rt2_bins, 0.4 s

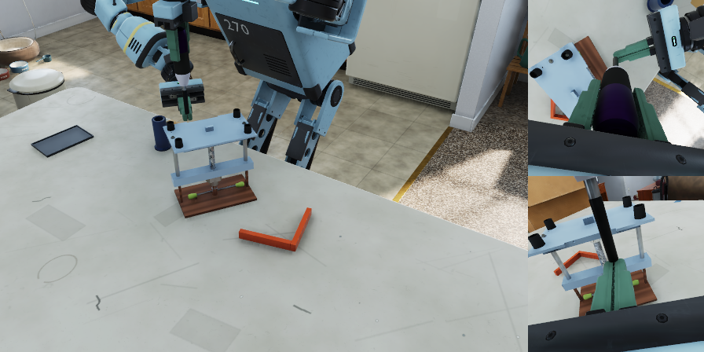R 470 114 169, 57 81 -15, 82 -57 0, 1. L 477 123 336, 0 -2 -100, -93 -36 0, 37. Base. Camera 1160 980 762, -61 -54 -58, -66 75 -1

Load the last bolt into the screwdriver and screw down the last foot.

0 128 128 127 128 128 128 226 128 128 128 128 128 128 253 128 128 128
